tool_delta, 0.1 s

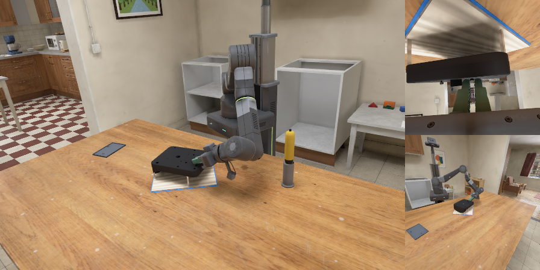R -64 532 977, -70 45 56, -62 0 -78, 7. Base. Camera 630, -3 40 92, 100 8 0

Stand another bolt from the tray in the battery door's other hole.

R500500500500500500497
